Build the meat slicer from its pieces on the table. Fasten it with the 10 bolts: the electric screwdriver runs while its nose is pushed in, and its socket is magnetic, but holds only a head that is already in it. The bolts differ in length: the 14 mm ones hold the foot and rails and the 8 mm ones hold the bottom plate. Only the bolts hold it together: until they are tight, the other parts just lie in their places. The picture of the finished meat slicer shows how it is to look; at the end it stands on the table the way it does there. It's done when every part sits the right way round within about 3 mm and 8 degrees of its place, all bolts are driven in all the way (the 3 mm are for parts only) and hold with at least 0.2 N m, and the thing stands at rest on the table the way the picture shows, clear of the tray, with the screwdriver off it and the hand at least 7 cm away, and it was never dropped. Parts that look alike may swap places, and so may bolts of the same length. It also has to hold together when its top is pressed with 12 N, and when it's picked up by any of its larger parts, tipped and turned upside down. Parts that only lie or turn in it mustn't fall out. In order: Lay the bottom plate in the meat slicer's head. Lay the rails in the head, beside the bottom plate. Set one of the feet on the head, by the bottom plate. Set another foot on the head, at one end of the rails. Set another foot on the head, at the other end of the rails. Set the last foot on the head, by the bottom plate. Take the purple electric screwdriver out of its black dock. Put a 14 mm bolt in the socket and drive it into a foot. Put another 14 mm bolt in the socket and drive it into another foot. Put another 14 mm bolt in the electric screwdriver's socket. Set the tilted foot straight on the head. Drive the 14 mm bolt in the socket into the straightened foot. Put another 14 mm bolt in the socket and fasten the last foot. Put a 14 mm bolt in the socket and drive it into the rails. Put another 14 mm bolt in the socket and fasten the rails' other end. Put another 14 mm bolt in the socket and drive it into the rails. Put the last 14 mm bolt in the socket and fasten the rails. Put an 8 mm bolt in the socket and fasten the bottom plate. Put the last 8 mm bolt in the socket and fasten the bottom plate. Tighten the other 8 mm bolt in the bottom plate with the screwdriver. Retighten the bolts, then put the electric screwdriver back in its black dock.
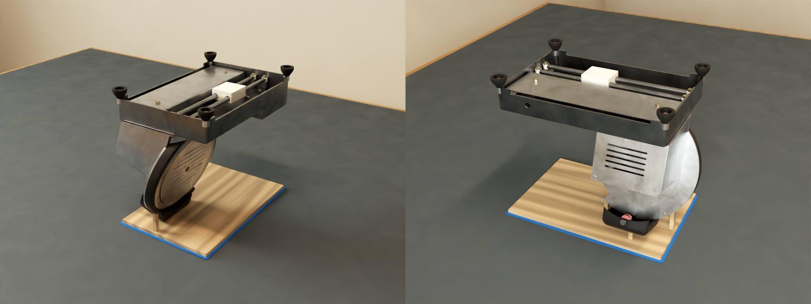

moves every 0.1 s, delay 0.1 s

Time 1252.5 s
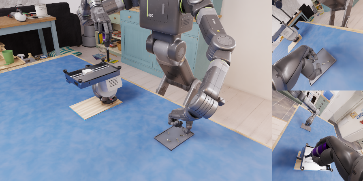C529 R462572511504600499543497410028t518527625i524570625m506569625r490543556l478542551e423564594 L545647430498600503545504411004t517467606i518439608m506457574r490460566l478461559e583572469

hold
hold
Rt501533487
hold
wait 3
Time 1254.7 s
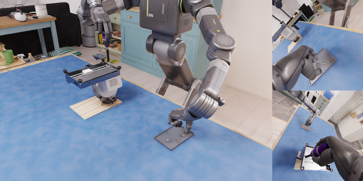C529 R462572511504600499543497410028t517527625i524570625m506570625r490543556l478542551e423564594 L545647430498600503545504411004t517467606i518439608m506457574r490460566l478461559e583572469

hold
hold
hold
hold
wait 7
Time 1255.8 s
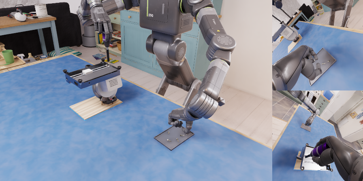C529 R462572511504600499543497410028t517527625i524570625m506570625r490543556l478542551e423564594 L545647430498600503545504411004t517467606i518439608m506457574r490460566l478461559e583572469

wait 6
R501500502500500501500
R502502502
R502503502501500501500
R501501501
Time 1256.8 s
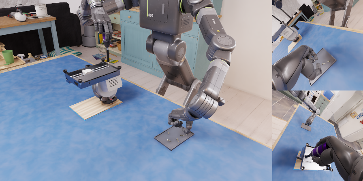C529 R462573511503600499543498410028t517527625i524570625m506570625r490543556l478542551e423564594 L545646430498600503545504411004t517467606i518439608m506457574r490460566l478461559e583572469

hold
R500499501
hold
R500499502
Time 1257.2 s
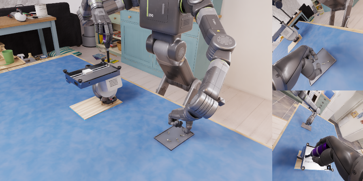C529 R462574511503600500543499410028t517527625i524570625m506570625r490543556l478542551e423564594 L545647430498600503545504411004t517467606i518439608m506457574r490460566l478461559e583572469

hold
R500499502
hold
hold
hold
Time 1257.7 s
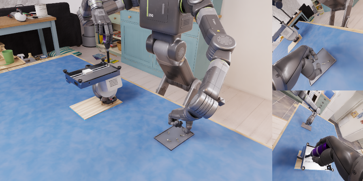C529 R462574511503600500543499410028t517527625i524570625m506570625r490543556l478542551e423564594 L545647430498600503545504411004t517467606i518439608m506457574r490460566l478461559e583572469

R500499502
hold
Rm499485495
hold
hold
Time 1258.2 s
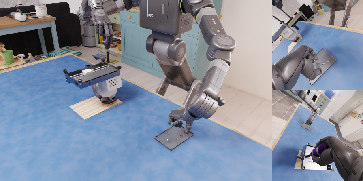C529 R462575511503600500543499410028t517527625i524570625m506570625r490543556l478542551e423565594 L545646430498600503545504411004t517467606i518439608m506457574r490460566l478461559e583572469

hold
hold
hold
Re502505497
hold
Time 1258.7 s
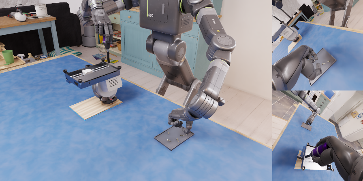C529 R462575511503600500543499410028t517527625i524570625m505570625r490543556l478542551e423565594 L545647430498600503545504411004t517467606i518439608m506457574r490460566l478461559e583572469

hold
hold
hold
R500499501
hold
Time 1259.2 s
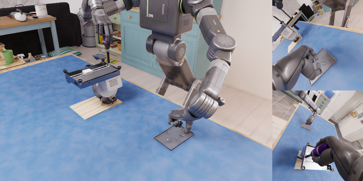C529 R462575511503600500543499410028t517527625i524570625m505570625r490543556l478542551e424566594 L545646430498600503545504411004t517467606i518439608m506457574r490460566l478461559e584573469

hold
R500499502
hold
R500499502t501532487
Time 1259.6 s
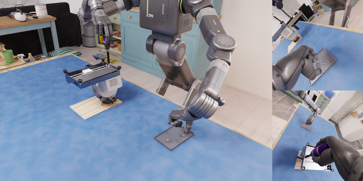C529 R462575511503600500543499410028t517527625i524570625m505570625r490543556l478542551e424566593 L545646430498600503545504411004t517467606i518439608m506457574r490460566l478461559e584573469

hold
hold
hold
hold
hold
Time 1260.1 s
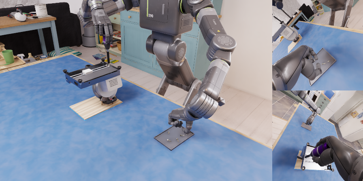C529 R462575511503600500543499410028t516527624i524570625m505570625r490543556l478542551e424566594 L545646430498600503545504411004t517467606i518439608m506457574r490460566l478461559e584573469

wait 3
Rm501485494
hold
hold
Rt502532487
hold
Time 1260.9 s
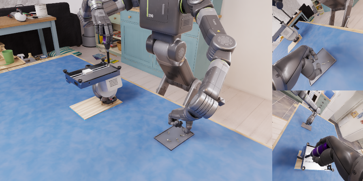C529 R462575511503600500543499410028t516527624i524570625m506570625r490543556l478542551e424566594 L545646430498600503545504411004t517467606i518439608m506457574r490460566l478461559e584573469

hold
hold
hold
Rt503532488m499484494
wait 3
Rt503532487
hold
R500499501
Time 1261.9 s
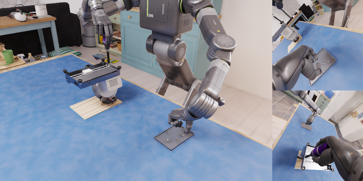C529 R462575511503600500543499410028t516527624i524570625m505570625r490543556l478542551e424566594 L545646430498600503545504411004t517467606i518439608m506457574r490460566l478461559e584573469

R501499500
hold
R501499502
hold
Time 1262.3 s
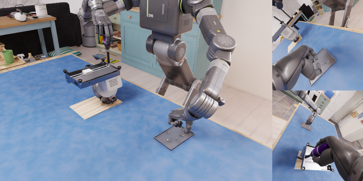C529 R462575510503600500543499410028t517527624i524570625m505570625r490543556l478542551e424566593 L545646430498600503545504411004t517467606i518439608m506457574r490460566l478461559e584573469

R500498504
R499498504
R498499503
R498499501
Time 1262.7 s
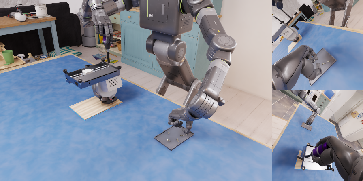C529 R462575511503600500543499410028t517527624i524570625m505570625r490543556l478542551e424566594 L545647430498600503545504411004t517467606i518439608m506457574r490460566l478461559e584573469

R498498500
R499498500
R501499500
R502499500
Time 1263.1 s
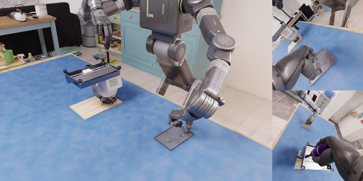C529 R462575511503600500543499410028t517527624i524570625m505570625r490543556l478542551e424566594 L545646430498600503545504411004t517467606i518439608m506457574r490460566l478461559e584573469

R502498500
R502498501
R502499502
R501499504
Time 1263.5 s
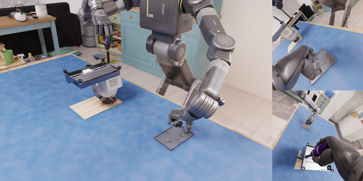C529 R462575510503600500543499410028t517527624i524570625m505570625r490543556l478542551e424566593 L545646430498600503545504411004t517467606i518439608m506457574r490460566l478461559e584573469

R500499505i498484495
R499499505
R498498503
R497499501
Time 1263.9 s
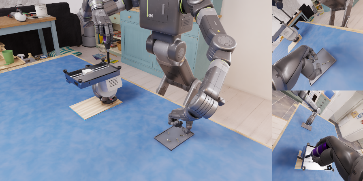C529 R463575511503600500543499410028t517527624i524570625m505570625r490543556l478542551e424566594 L545646430498600503545504411004t517467606i518439608m506457574r490460566l478461559e584573469

R498499499t502532488
hold
R502498500
hold
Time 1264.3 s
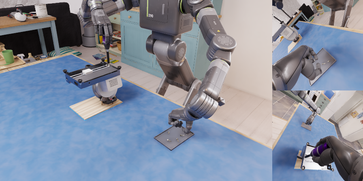C529 R462575511503600500543499410028t517527624i524570625m505570625r490543556l478542551e424566594 L545646430498600503545504411004t517467606i518439608m506457574r490460566l478461559e584573469

hold
hold
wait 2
Re505509497
hold
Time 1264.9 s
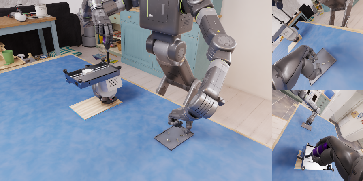C529 R462575510502600500543499410028t517527625i524570625m505570625r490543556l478542551e424566593 L545646430498600503545504411004t517467606i518439608m506457574r490460566l478461559e584573469

hold
hold
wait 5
Rt501532488
hold
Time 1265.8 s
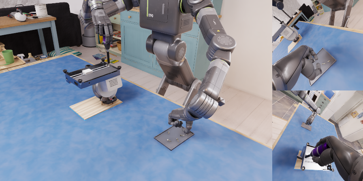C529 R462575510503600500543499410028t517527625i524570625m505570625r490543556l478542551e425568592 L545647430498600503545504411004t517467606i518439608m506457574r490460566l478461559e583572469

hold
hold
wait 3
Rm501484494
R500499501
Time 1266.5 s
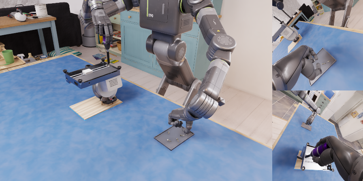C529 R462575510503600500543499410028t516527625i524570625m505570625r490543556l478542551e425568592 L545646430498600503545504411004t517467606i518439608m506457574r490460566l478461559e583572469

R501499501
R501499502t503532487
R501499503
R500499504
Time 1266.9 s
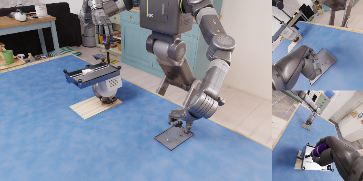C529 R462575510503600500543499410028t516527625i524570625m507570625r490543556l478542551e425568592 L545646430498600503545504411004t517467606i518439608m506457574r490460566l478461559e583572469

R498499503
hold
R498498501
R499499500
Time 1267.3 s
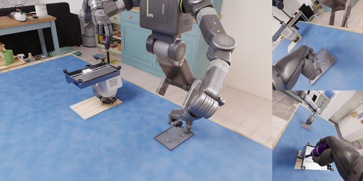C529 R462575511503600500543499410028t516527625i524570625m507570625r490543556l478542551e425568593 L545646430498600503545504411004t517467606i518439608m506457574r490460566l478461559e583572469

hold
R501498500
R502498500
hold
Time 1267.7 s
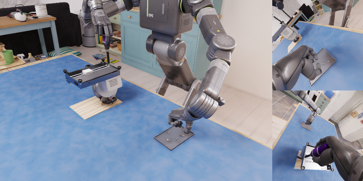C529 R462575510503600500543499410028t517527625i524570625m507570625r490543556l478542551e425568593 L545646430498600503545504411004t517467606i518439608m506457574r490460566l478461559e583572469

R502499502
R502499503
R501499504
R499499505
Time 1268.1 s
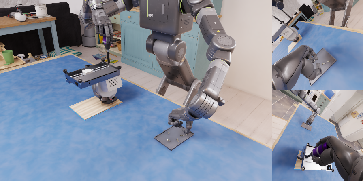C529 R463575510503600500543499410028t516527624i524570625m507570625r490543556l478542551e425568592 L545646430498600503545504411004t517467606i518439608m506457574r490460566l478461559e583572469

R498499504t503532488
R497498502
R498499500
Rt503532487
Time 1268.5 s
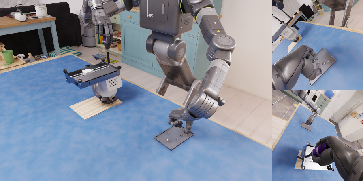C529 R462575511503600500543499410028t517527625i524570625m507570625r490543556l478542551e425568593 L545646430498600503545504411004t517467606i518439608m506457574r490460566l478461559e583572469

R501498500
hold
hold
hold
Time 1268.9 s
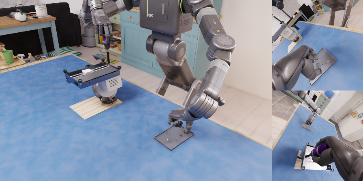C529 R462575510503600500543499410028t517527625i524570625m507570625r490543556l478542551e425568593 L545647430498600503545504411004t517467606i518439608m506457574r490460566l478461559e583572469

hold
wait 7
R501499502
hold
hold
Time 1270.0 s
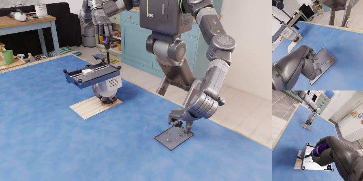C529 R462575510503600500543499410028t517527625i524570625m507570625r490543556l478542551e425568592 L545646430498600503545504411004t517467606i518439608m506457574r490460566l478461559e583572469

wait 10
Re502505498
hold
R500500501
Rm499484493
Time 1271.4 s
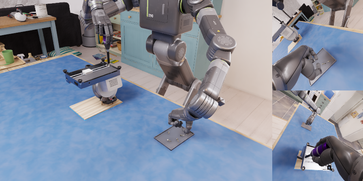C529 R462575511503600500543499410028t517527625i524570625m507570625r490543556l478542551e426569592 L545647430498600503545504411004t517467606i518439608m506457574r490460566l478461559e584573469

hold
hold
hold
hold
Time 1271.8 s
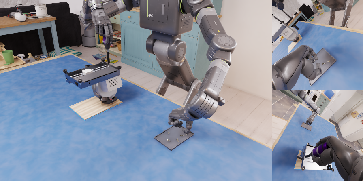C529 R462575510503600500543499410028t518527625i524570625m506569624r490543556l478542551e426569592 L545646430498600503545504411004t517467606i518439608m506457574r490460566l478461559e584573469

hold
Rm500485494
hold
R500499502
Rt501532487
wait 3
R500499501
R499499500
R500498500
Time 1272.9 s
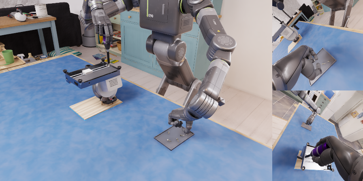C529 R462575510503600500543499410028t518527624i524570625m506569625r490543556l478542551e426569592 L545646430498600503545504411004t517467606i518439608m506457574r490460566l478461559e584573469

R502498501
hold
R502498503
R500498504
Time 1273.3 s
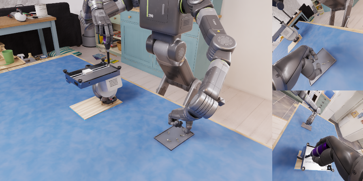C529 R463575510503600500543499410028t517527624i524570625m506569625r490543556l478542551e426569591 L545647430498600503545504411004t517467606i518439608m506457574r490460566l478461559e584573469

R498499505
R497499503
R497498501
R498499500t501532487
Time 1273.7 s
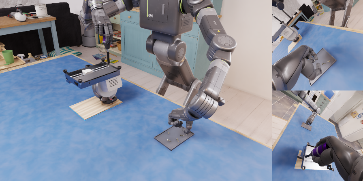C529 R462575511503600500543499410028t517527625i524570625m506569625r490543556l478542551e425570592 L545646430498600503545504411004t517467606i518439608m506457574r490460566l478461559e584573469

R499499499
R501498499
R502498499
R503498501
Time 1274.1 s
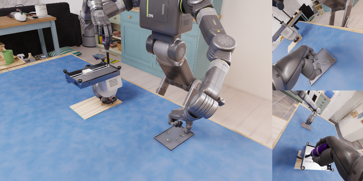C529 R462575510503600500543499410028t517527624i524570625m506570625r490543556l478542551e426569592 L545647430498600503545504411004t517467606i518439608m506457574r490460566l478461559e584573469

R503499502
R502499503
R501499504
R500499505m500484494
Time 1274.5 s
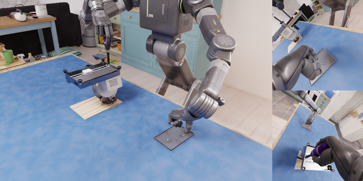C529 R463576510502600500543499410028t517527624i524570625m506570625r490543556l478542551e426570592 L545646430498600503545504411004t517467606i518439608m506457574r490460566l478461559e584573469

R498498505
R498498503
R498499500
hold
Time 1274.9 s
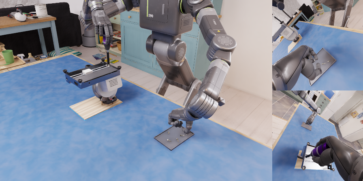C529 R462576511503600500543499410028t517527624i524570625m506570625r490543556l478542551e426570593 L545646430498600503545504411004t517467606i518439608m506457574r490460566l478461559e584573469

R500499500
hold
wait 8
R501499501
R501502502
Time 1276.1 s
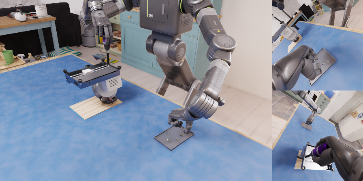C529 R462576511503600500543499410028t517527624i524570625m506570625r490543556l478542551e426570592 L545646430498600503545504411004t517467606i518439608m506457574r490460566l478461559e584573469

R500504502
R500504502
R500504502
R500506502
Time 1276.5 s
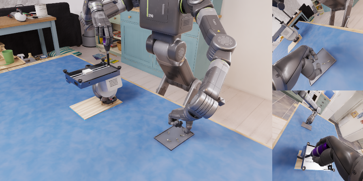C529 R462577510503600500543499410028t517527624i524570625m506570625r490543556l478542551e426571593 L545646430498600503545504411004t517467606i518439608m506457574r490460566l478461559e584573469

R500506502
R500505501
R500505501i498485496
R500506502
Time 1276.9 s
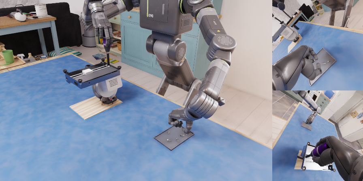C529 R462578510503600499543498410028t517527624i524570625m506570625r490543556l478542551e426571593 L545646430498600503545504411004t517467606i518439608m506457574r490460566l478461559e583573469

R500506502
R500507502
hold
hold
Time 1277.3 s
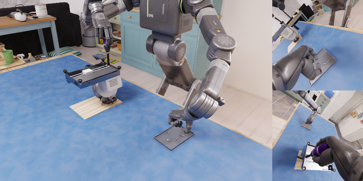C529 R462578510503600499543498410028t517527624i524570625m506570625r490543556l478542551e426572593 L545646430498600503545504411004t517467606i518439608m506457574r490460566l478461559e583573469

R499507502
hold
R500508502t503532488
hold
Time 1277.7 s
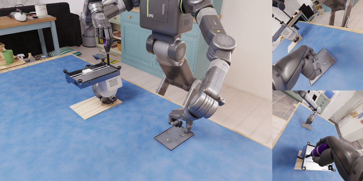C529 R462579510503600499543498410028t516527624i524570625m506570625r490543556l478542551e426572593 L545646430498600503545504411004t517467606i518439608m506457574r490460566l478461559e583573469

hold
hold
hold
hold
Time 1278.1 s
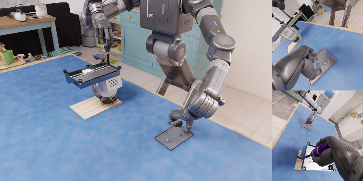C529 R462579510503600499543498410028t517527624i524570625m506570625r490543556l478542551e426572593 L545646430498600503545504411004t517467606i518439608m506457574r490460566l478461559e583573469

hold
hold
R499508502
hold
